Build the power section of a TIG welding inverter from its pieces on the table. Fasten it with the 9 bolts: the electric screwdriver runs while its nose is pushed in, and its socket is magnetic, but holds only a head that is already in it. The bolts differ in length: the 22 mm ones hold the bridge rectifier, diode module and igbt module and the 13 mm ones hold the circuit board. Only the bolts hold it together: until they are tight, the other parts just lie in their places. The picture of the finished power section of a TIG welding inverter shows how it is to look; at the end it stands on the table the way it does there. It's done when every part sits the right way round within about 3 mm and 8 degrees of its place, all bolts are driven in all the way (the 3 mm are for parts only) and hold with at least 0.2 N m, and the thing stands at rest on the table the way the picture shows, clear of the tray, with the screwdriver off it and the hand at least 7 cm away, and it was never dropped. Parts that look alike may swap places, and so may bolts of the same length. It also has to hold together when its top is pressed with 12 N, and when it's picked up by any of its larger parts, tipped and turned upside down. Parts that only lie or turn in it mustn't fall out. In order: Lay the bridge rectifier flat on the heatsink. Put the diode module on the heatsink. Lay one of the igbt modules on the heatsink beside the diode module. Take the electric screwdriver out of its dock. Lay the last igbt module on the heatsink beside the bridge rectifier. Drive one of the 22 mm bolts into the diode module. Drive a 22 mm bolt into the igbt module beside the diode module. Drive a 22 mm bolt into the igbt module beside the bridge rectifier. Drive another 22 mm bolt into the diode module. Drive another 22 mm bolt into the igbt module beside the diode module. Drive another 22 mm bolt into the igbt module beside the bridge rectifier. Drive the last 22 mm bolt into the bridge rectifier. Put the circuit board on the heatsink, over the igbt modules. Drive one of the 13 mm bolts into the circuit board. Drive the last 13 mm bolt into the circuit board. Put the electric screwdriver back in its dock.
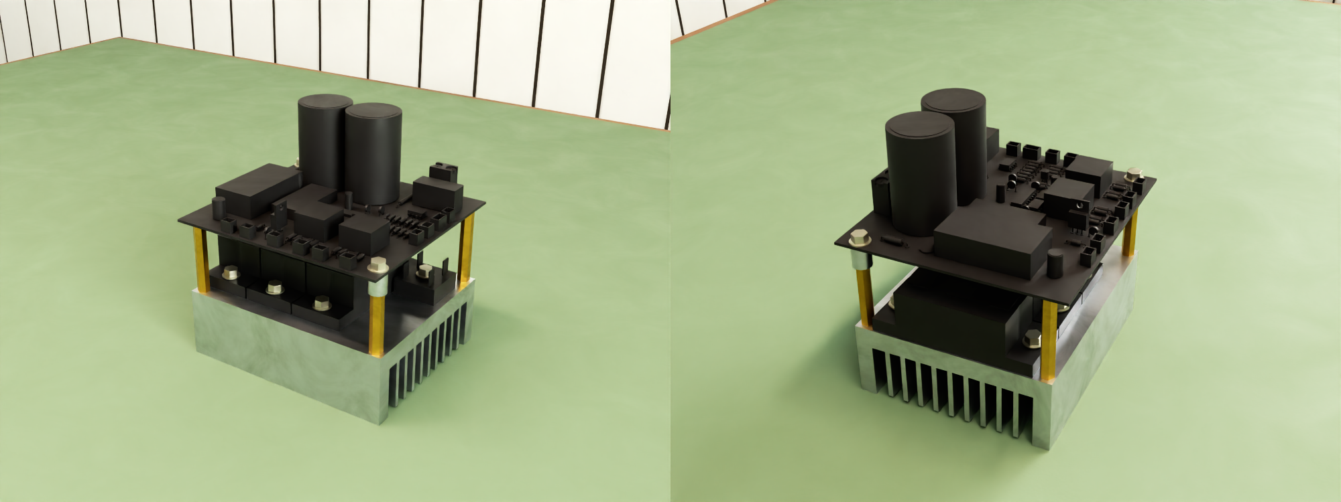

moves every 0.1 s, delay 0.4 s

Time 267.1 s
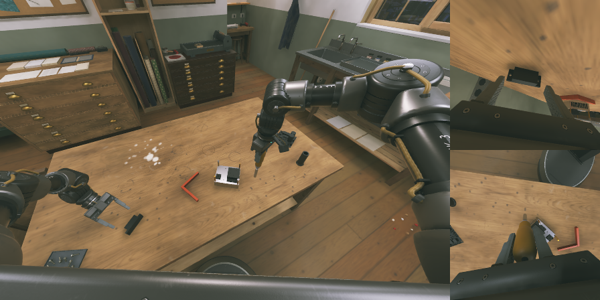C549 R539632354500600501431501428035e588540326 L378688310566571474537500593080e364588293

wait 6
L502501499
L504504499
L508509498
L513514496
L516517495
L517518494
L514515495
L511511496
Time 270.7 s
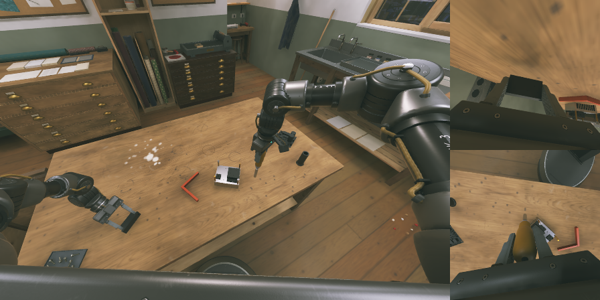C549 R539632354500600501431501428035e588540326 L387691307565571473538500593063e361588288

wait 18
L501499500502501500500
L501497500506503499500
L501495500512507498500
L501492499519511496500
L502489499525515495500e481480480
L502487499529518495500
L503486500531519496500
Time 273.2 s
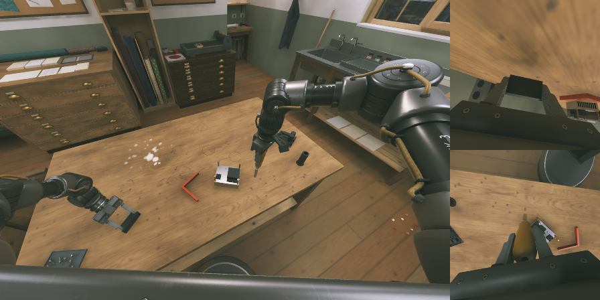C549 R539632354500600501431500428035e588540326 L388690307565572475541495591063e360587287

L503486500532520497500
L503487500532520498500
L504489499532520499500
L505492497531520500500
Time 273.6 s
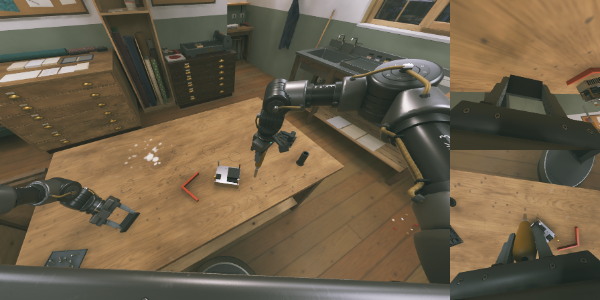C549 R539632354500600501431501428035e588540326 L389686307565574486558463573063e354580280

L506495496531520502500
L506500496531520504500
L505504496531520505500
L503508497531520506500
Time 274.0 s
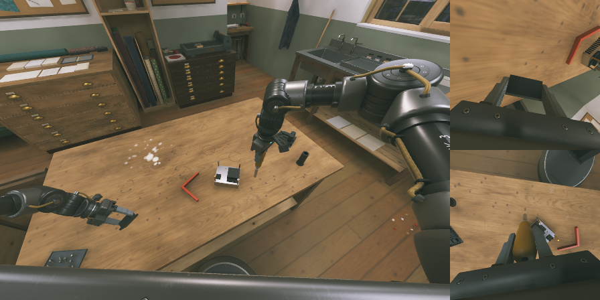C549 R539632354500600501431500428035e588540326 L390682307565576501572438532063e348574270

L503512498531521507500
L502513499530520509500
L501513500530520510500
L501512500529519511500
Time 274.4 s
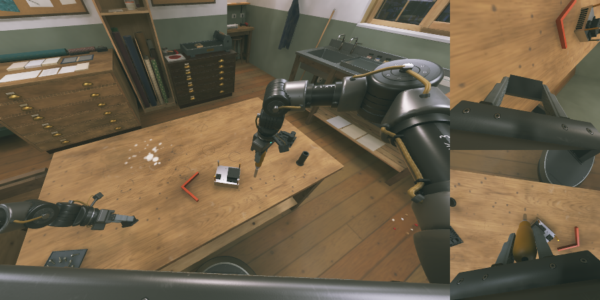C549 R539632354500600501431500428035e588540326 L392682306563576515578439484063e345572264

L501512500528518512500
L501514500525516511500e505514504
L501516500520513509500
L501516500513509506500
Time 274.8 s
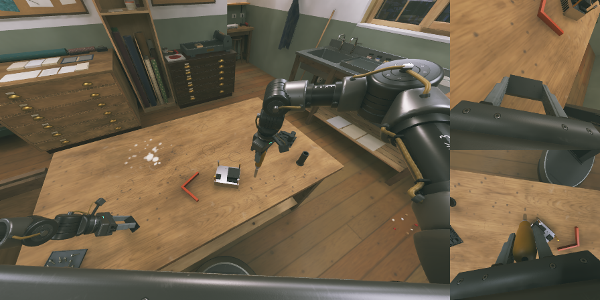C549 R539632354500600501431500428035e588540326 L393687306560574530573464442063e345575261

L501514499507505503500
L501509500504502501500
L501505500
L500502500500500501500
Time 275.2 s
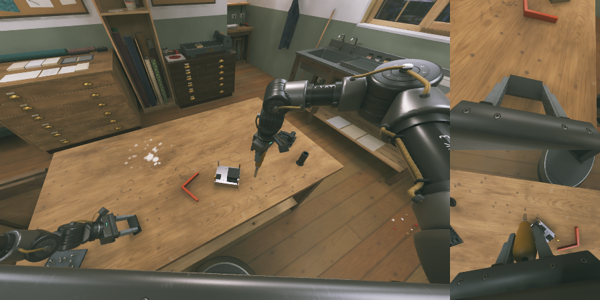C549 R539632354500600501431501428035e588541326 L393693306557571540562495421063e347580263

hold
L500500500
hold
hold
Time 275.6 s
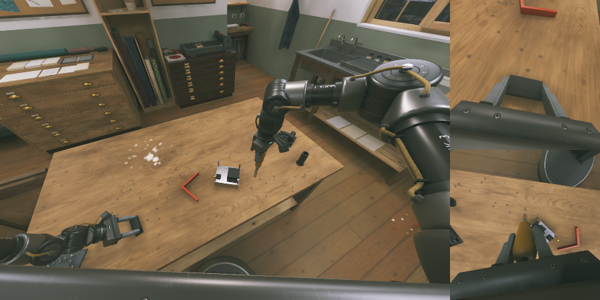C549 R539632354500600501431501428035e588541326 L393697306557570542559500419063e349585264

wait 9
L500500500500500500516
hold
hold
hold
hold
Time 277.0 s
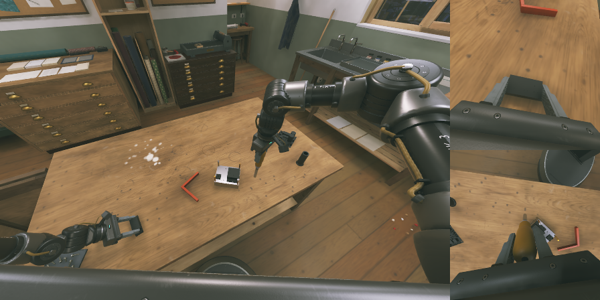C549 R539632354500600501431501428035e588541326 L393697306557571542559500419063e349585264

L500499500499500502500
L501499500497500505500
L501496500493500510500
L501494500488500515500
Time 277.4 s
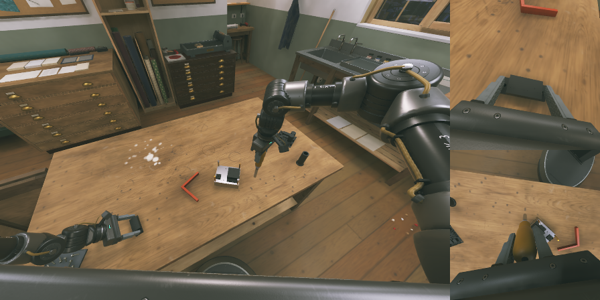C549 R539632354500600501431501428035e588541326 L393697306557571542559500419079e349585264

L500491500484500521500
L501489499481500525500
L500487498480500527500
L500486499481501526500
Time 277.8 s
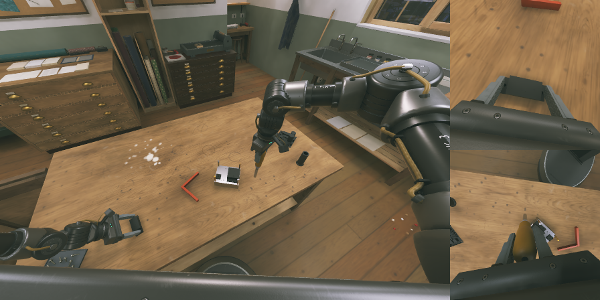C549 R539632354500600501431501428035e588541326 L394696306550578537559500419079e348582265

L498484499484501522500e516494541
L497483499488500517500
L496485498492500511500
L497488497495500506500
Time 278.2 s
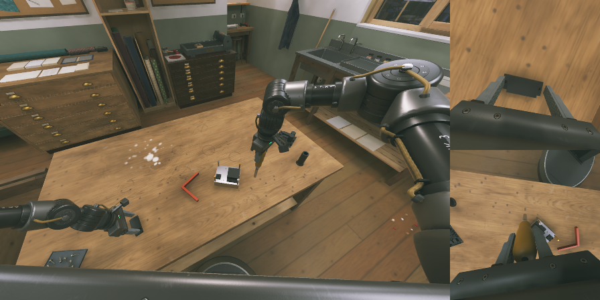C549 R539632355500600501431501428035e588541326 L394692306521597515560500420079e348575271

L498493498
hold
hold
hold
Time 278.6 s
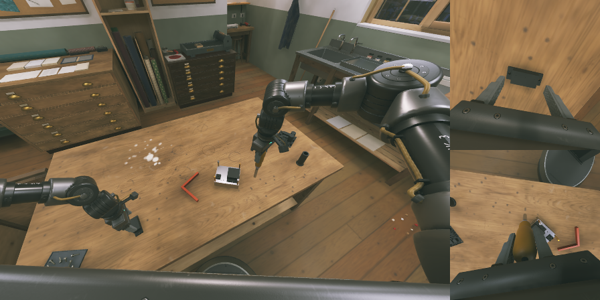C549 R539632354500600501431500428035e588541326 L392686305501600501559500419079e352572283

hold
hold
hold
hold
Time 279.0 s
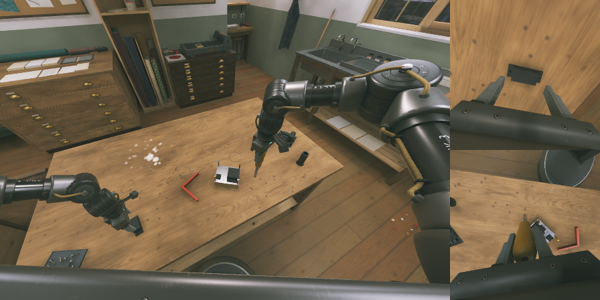C549 R539632354500600501431501428035e588541326 L392685305500600500559500419079e353571284

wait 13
L500502500
L500505500
L500512500
L500520500
L500525500
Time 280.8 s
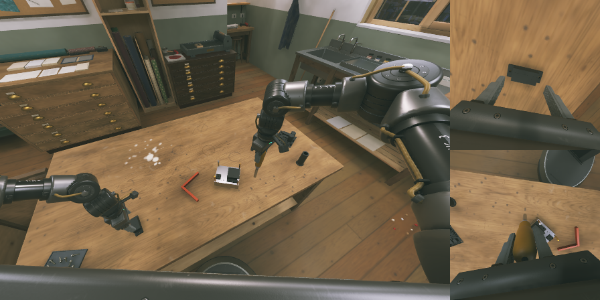C549 R539632354500600501431501428035e588541326 L392685305500600500559500419079e353571284

L499524501
L499520500
L499515499
L500509499
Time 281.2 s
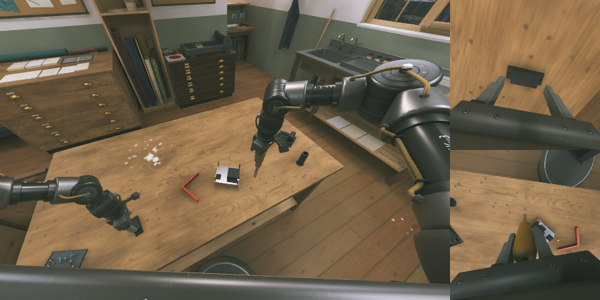C549 R539632354500600501431501428035e588541326 L392689305500600500559500419079e354574285

L501504499
L501501500
hold
L500500500500500500460
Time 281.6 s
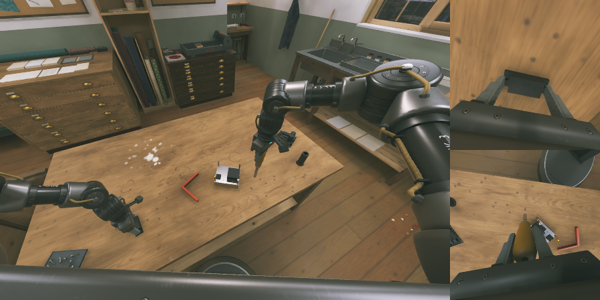C549 R539632354500600501431500428035e588541326 L392698305500600500559500419079e357579287

L500500500500500500460
L500500499500500500460
L500500499500500500460
L500500500500500500460
L500499500500500500490
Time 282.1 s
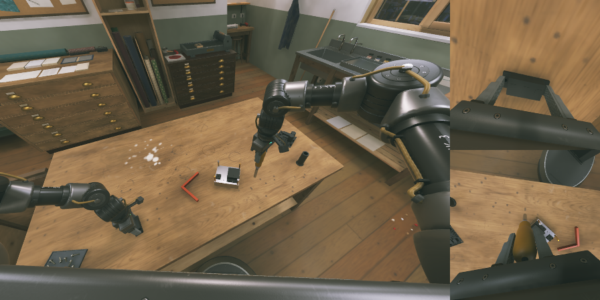C549 R539632354500600501431501428035e588541326 L392699305500600500559500419079e357580287

L500499500500500500490
L500498500500500500490
L500495499
L500488499
L500482499
L499478499e493485496
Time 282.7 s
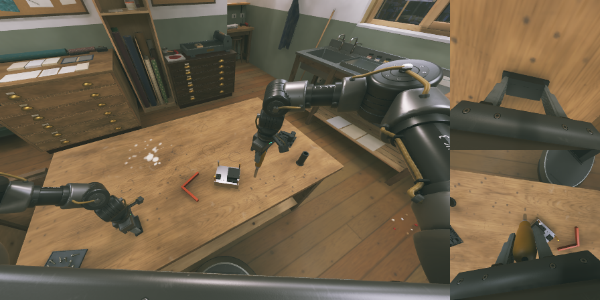C549 R539632354500600501431501428035e588541326 L392699305500600500559500419063e357580287

L499478499
L500482499
L500487499
hold
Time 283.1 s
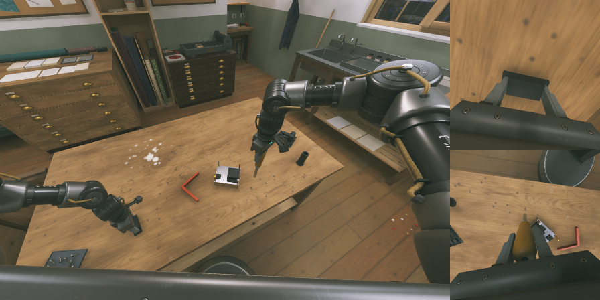C549 R539632354500600501431501428035e588541326 L392695305500600500559500419063e356578286

L500498500
hold
hold
hold
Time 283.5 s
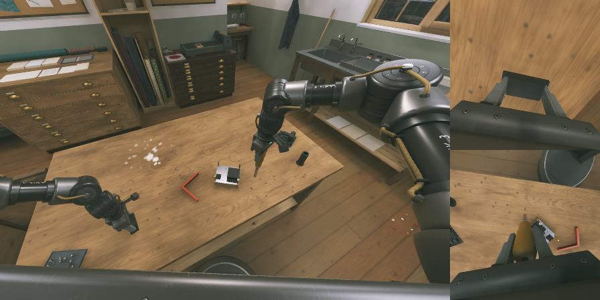C549 R539632354500600501431501428035e588540326 L392688305500600500559500419063e354573284

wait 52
R503499499 L502499502500501500500 B500500492
R511499496500502500500 L507499508500503500500 B500500476
R523499493500505500500 L515499517500505500500 B500500462
R529499492500506501500 L519498520500505501500 B500500459
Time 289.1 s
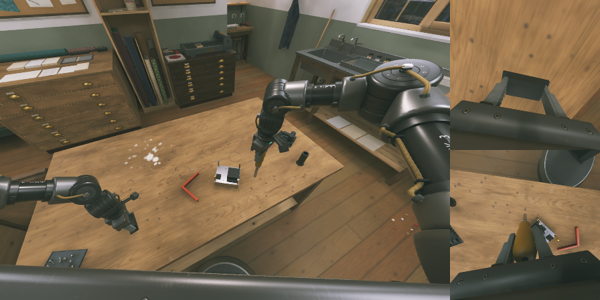C549 R539632354500600501431501428035e588540326 L392687305500600500559500419063e354573284

R520500495 L514498513 B500500470
R498499500500499500500 L499499498501499500500
R476498504500496499500 L484501484501496499500
R468496506500495499500 L478502479501495499500
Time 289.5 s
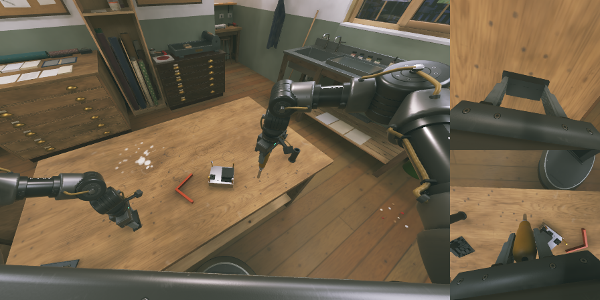C549 R545632353500600501428501431035e592541326 L396687309500600500555500417063e355573285

R477497505500496499500 L484501485500496499500
R493500503 L496499493
R504501501
hold
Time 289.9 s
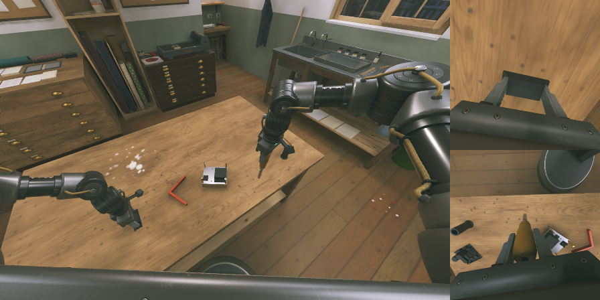C549 R542632353500600501429500429035e592541324 L394687308500600500557501418063e355574288

hold
hold
R496498499 L497501499
hold
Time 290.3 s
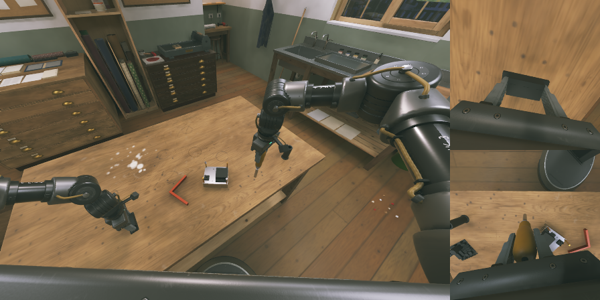C549 R539632354500600500431500428035e587541326 L392687305500600500559500419063e353573284

L502499500
hold
hold
hold
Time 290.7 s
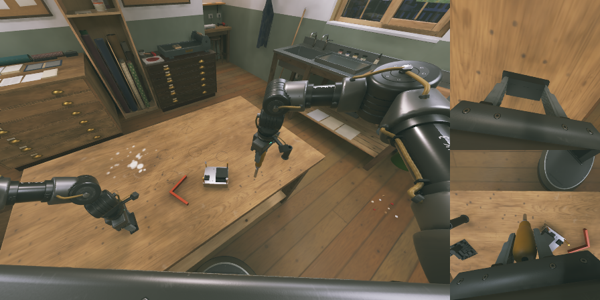C549 R539632354500600501431501428035e589541326 L392687305500600500559500419063e354573284

hold
hold
hold
hold
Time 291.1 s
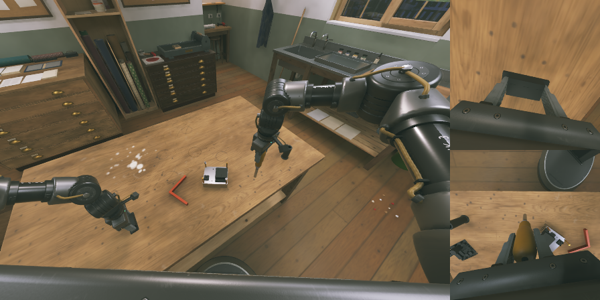C549 R539632354500600501431500428035e588541326 L392687305500600500559500419063e353573284

hold
hold
hold
hold
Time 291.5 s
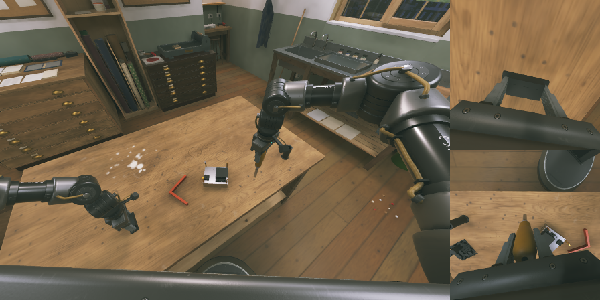C549 R539632354500600501431500428035e588541326 L392687305500600500559500419063e353573284

hold
hold
hold
hold
hold
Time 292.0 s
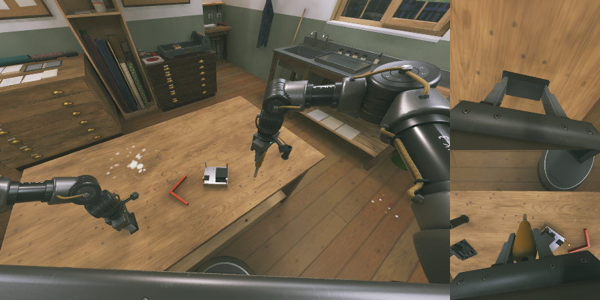C549 R539632354500600501431500428035e588541326 L392687305500600500559500419063e354573284

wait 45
R503499498 L501496500
R507499495e507495497 L502491501500501500500
R516498491e514489494 L504482503500503500500
R525497485 L507470505500505500500
R534497479 L512462509500506500500
R540499475e541496484 L517461513500507500500
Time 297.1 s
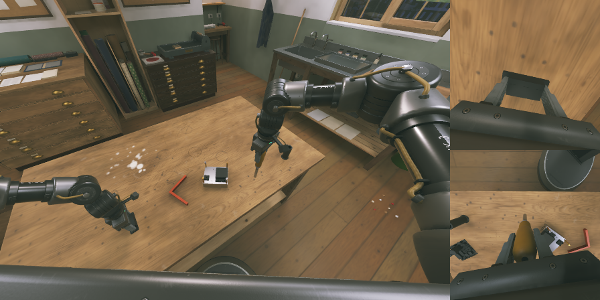C549 R539632354500600501431500428035e589541326 L392687305500600500559500419063e353573284

R545500474 L524467519500508501500
R546500473 L532478524500509501500
R547500473 L539488529499509500500
R547498473e544497471 L544494532499508500500e535499547
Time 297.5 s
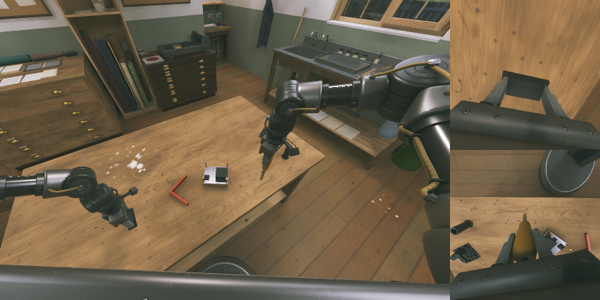C549 R548631349500600501431501428035e598538322 L395676307500600501554500416063e353568284

R547498473 L545497533500508500500
R546498472 L546499533501508500500
R546499471 L546500533501508500500
R546501471 L546501533500509500500
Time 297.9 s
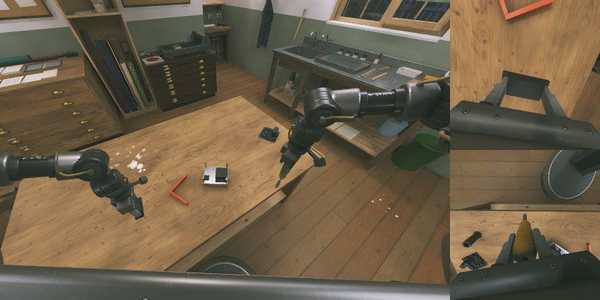C549 R565632338500600501431501428035e616538313 L406667316500600500544500410063e359565295

R544502474e534504460 L545501534500509500500
R540501478 L547500535500509500500e548500530
R531498483 L548498535501508500500
R520497488 L547497535501508500500
